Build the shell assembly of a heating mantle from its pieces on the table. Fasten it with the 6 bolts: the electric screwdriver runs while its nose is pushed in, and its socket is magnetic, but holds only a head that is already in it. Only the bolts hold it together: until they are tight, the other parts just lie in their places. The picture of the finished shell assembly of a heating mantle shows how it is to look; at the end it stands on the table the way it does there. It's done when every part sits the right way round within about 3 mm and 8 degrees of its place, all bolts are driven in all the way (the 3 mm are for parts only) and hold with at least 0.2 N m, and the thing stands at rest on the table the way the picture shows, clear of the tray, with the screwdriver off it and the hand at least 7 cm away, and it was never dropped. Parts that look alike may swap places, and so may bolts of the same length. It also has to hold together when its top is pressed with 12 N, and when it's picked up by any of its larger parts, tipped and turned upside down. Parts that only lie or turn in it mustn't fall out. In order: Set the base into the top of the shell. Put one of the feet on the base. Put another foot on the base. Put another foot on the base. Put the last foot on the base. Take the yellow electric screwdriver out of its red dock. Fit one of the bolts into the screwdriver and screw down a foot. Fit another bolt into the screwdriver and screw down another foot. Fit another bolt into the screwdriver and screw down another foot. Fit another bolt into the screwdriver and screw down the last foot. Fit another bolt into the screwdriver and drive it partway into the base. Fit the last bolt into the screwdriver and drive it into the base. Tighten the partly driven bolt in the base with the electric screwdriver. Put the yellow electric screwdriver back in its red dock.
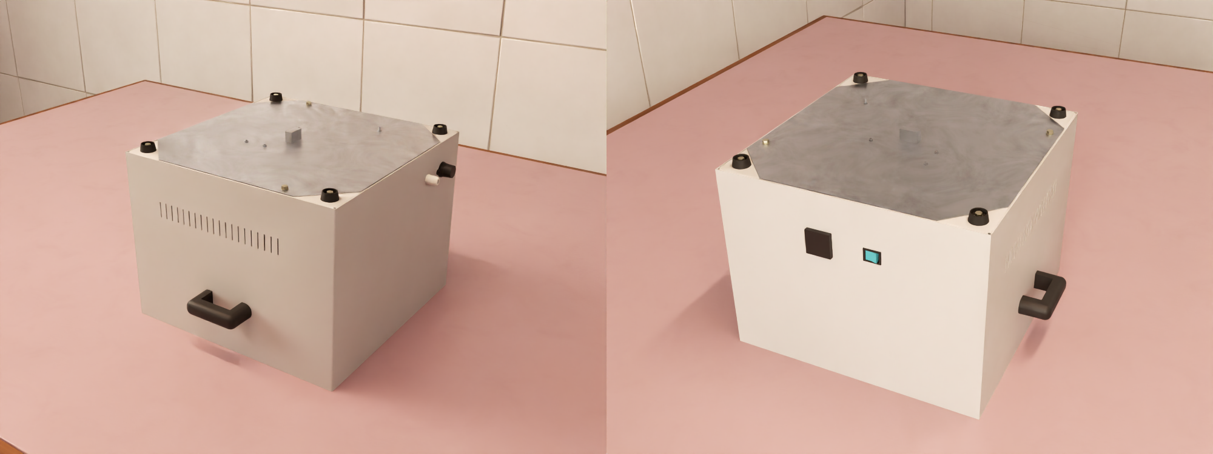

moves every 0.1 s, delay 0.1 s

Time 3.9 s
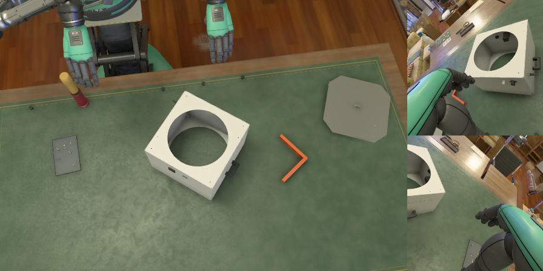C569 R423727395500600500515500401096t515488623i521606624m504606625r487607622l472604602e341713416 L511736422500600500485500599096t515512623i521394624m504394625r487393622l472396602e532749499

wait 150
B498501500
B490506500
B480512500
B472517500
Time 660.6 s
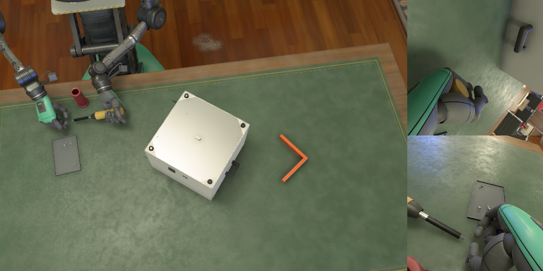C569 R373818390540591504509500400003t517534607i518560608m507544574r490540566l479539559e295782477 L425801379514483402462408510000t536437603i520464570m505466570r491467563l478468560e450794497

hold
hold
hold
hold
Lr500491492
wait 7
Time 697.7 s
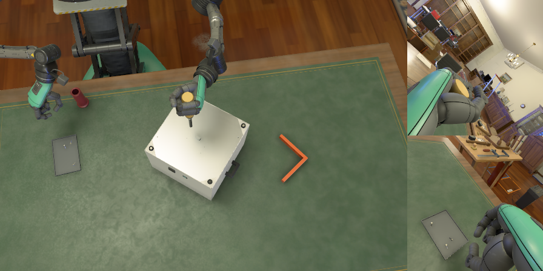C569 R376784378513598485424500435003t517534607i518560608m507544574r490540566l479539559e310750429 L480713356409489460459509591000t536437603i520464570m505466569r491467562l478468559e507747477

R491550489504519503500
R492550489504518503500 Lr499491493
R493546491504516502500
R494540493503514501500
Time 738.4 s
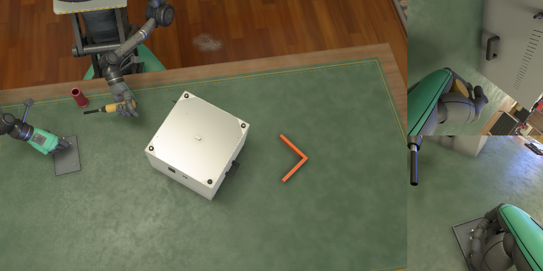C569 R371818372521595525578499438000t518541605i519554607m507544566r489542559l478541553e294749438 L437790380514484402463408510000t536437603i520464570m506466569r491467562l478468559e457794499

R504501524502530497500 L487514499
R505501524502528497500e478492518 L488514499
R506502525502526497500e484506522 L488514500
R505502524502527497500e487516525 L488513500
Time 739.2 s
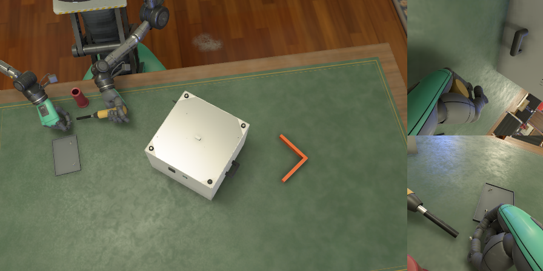C569 R375820390540591505513500401000t518541605i519554607m507544566r489542559l478541553e281753454 L427802379515484402463408510000t536437603i520464570m505466569r490467563l478468559e454794496

R500510503500505500500 L498505500r500491493
R499507501
hold
hold
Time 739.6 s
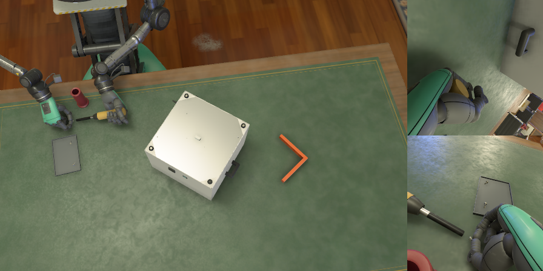C569 R375823391541591503509500400000t518541605i519554607m507544566r489542559l478541553e282755455 L427803379515484402463408510000t536437603i520464570m505466569r491467563l478468559e454794496

hold
hold
Lm500490491
hold
hold
Li501492487
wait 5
R500500500
R500502500 Lr500491492
R500503500
R500503500
R499502500 L500499500500500501500
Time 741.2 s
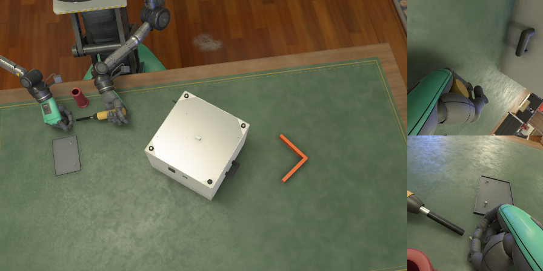C569 R375824390541591503509500400000t518541605i519554607m507544566r490542559l478541553e282756455 L427803379515484402463408510000t536437603i520464570m505466569r491467562l478468559e454794496

R500499500t501501500
hold
R500500500 L500499500501500500500
Lm501490491
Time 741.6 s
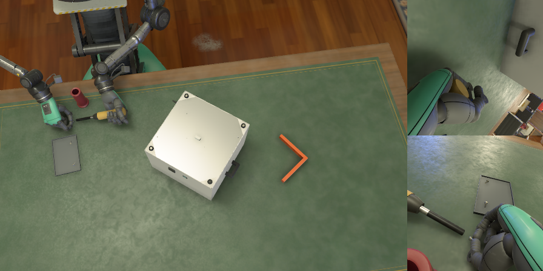C569 R375824390541591503509500400000t518541605i519554607m507544566r489542559l478541553e282756455 L427803379515484402463408510000t536437603i520464570m505466569r491467562l478468559e454794496

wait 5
Lm500490491
Li500492487
Rt499502499 Lm499489491
hold
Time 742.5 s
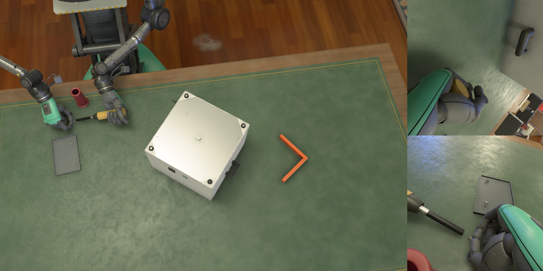C569 R375824390541591503509500400000t518541605i519554607m507544566r489542559l478541553e282756455 L427803379515484402463408510000t536437603i519464570m506466569r491467562l478468559e454794496

hold
hold
Li501492487
hold
Lr499491493
hold
hold
hold
hold
Lr500491493
hold
hold
hold
hold
Li502492487
hold
hold
Lm500490491
hold
hold
Li501492487
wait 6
Lm501490491r500491492
hold
hold
hold
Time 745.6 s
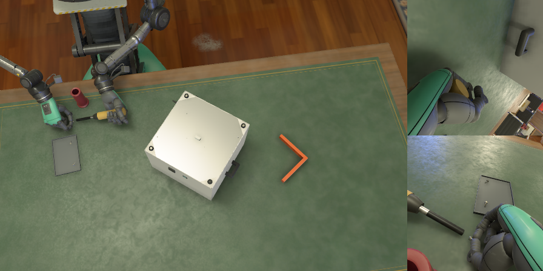C569 R375824390541591503509500400000t518541605i519554607m507544566r490542559l478541553e282756455 L427803379515484402463408510000t536437603i520464570m506466569r491467562l478468559e454794496

hold
Lm500490491
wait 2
L499501500m499490491
L498502500
L497503500
L497503500
R499499501 L497503500
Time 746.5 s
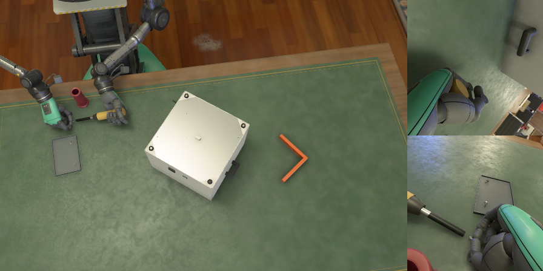C569 R375824390541591503509500400000t518541605i519554607m507544566r489542559l478541553e282756455 L426804379515484402463408510000t536437603i520464570m505466569r491467562l478468559e453794495

hold
L500501500
R501499500
L501501501
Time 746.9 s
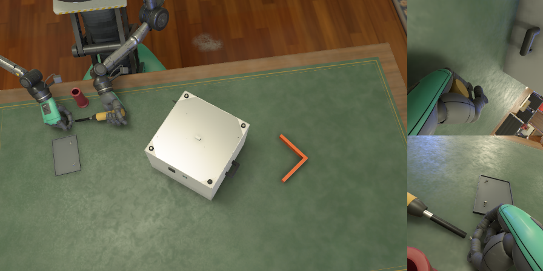C569 R375824390541591503509500400000t518541605i519554607m507544566r489542559l478541553e282755455 L425805379515484402463408510000t536437603i520464570m505466569r491467562l478468559e452794495

hold
L500501500
R500499500 L500499500
hold
Li500492487
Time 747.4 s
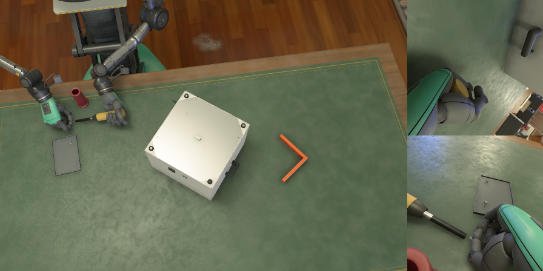C569 R375824390541591503509500400000t518541605i519554607m507544566r489542559l478541553e282755455 L425806379515484402463407509000t536437603i520464570m505466569r491467562l478468559e452794496

Lr499491493
hold
Lm500489492
hold
R500500501i500497499 Li501492487r500491493
R500501501
Rm500501499
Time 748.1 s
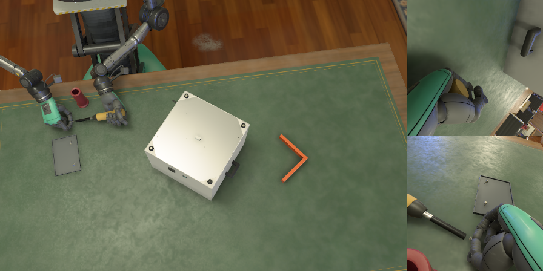C569 R375824390541591503509500400000t517541605i519554607m507544566r489542559l478541553e282755455 L425806379515484402463408509000t536437603i519464570m505465570r490467563l478468559e453794496

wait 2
Lm500490491
hold
Rt501505498i501495497r500501499l501501499
Rt501506497i501494496m500500499r500501498
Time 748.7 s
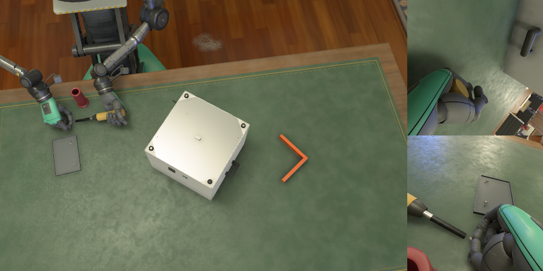C569 R375824390541591503509500400000t517541606i519553607m507545565r489542559l478541553e282756455 L425806379515484402463408509000t536437603i519464570m505465570r491467563l478468559e453794496

Rm500500498l500501498
hold
Rr500501499 Li502492486
hold
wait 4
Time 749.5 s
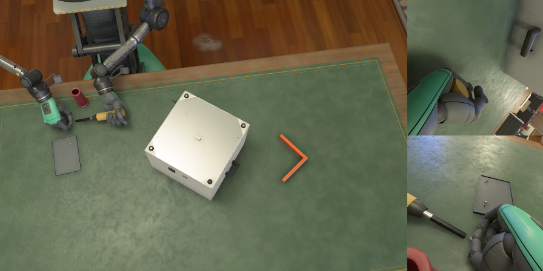C569 R375824390541591503509500400000t518541606i519553607m507545563r490543556l478542551e282755455 L425806379515484402463408510000t536437603i519464570m506466569r491467563l478468559e453794496

Rr500500499 Lr500491492
hold
Li501492487
Ll501492490
hold
hold
hold
hold
Ll500492490
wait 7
Lm500490491
hold
hold
hold
hold
hold
Li500492486
hold
hold
hold
Lr499491493
hold
Li501492486
hold
hold
hold
Lr500491493
hold
hold
hold
hold
hold
L499499500
L497499500
L496499500i502492487
L495499500
L495500500
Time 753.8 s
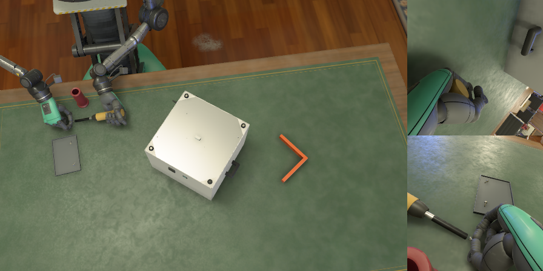C569 R375824390541591503509500400000t518541606i519553607m507545563r490543556l478542551e282756455 L424806379515484402463408509000t536437603i520464570m506466569r491467563l478468559e452794495

L495500500
L496500500
L495500500
L494499500500499500500
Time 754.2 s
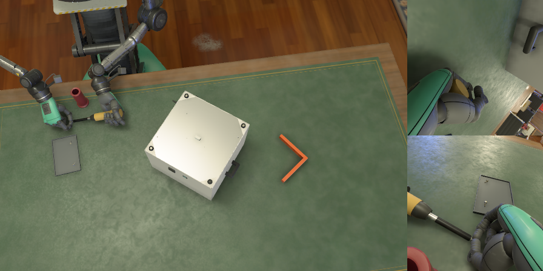C569 R375824390541591503509500400000t518541606i519553607m507545563r490543556l478542551e282755455 L423806379515484402463408510000t536437603i520464570m506466569r491467563l478468559e450794495

L493499500
L494500500500499501500i501492486
R502501501 L495500500
hold
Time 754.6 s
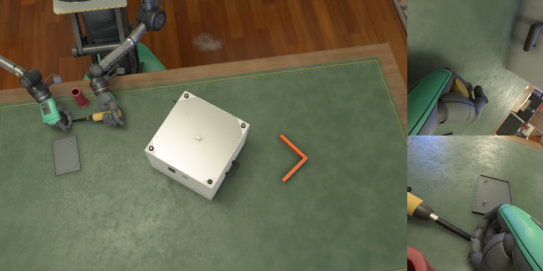C569 R374824390540591503508500400000t518541605i519554607m507545563r490543556l478542551e282755455 L422805379514484402463408510000t536437603i520464570m506466569r491467563l478468559e450794494

hold
R503501501
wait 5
Lr500491492
L499500501
L501500501
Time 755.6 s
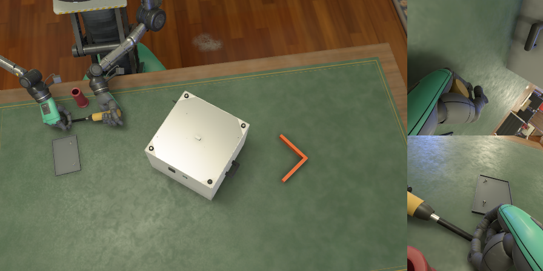C569 R374824390540591503508500400000t517541605i519554607m507545563r490543556l478542551e282755455 L421805379514484402463408510000t536437603i520464570m506466569r491467562l478468559e450794494

L503500501i500492487
L504500500
Rt501503499i501497498 L503499500501500500500
Rt499500500i500499500 L502499500
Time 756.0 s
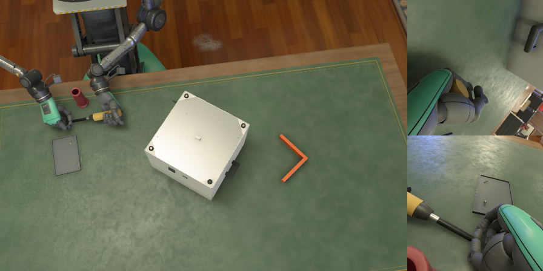C569 R375824390541591503509500400000t517541605i519554607m507545563r490543556l478542551e282756455 L422806379515484402463408510000t536437603i519464570m506466569r491467562l478468559e450794495

Rt500499500i500501500
Rt500498500i500502500
Rt500497500i500503500
Rt500496500i500504500 Li501492486
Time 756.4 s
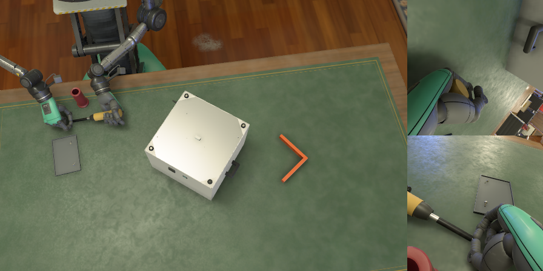C569 R375824391541591503509500400000t518540605i519554607m507545563r490543556l478542551e282756455 L423805379515484402463408509000t536437603i519464570m506466569r491467562l478468559e450794495

Rt499495501i499504501
Ri499504501
Rt500496501
Rt500497501i499503501
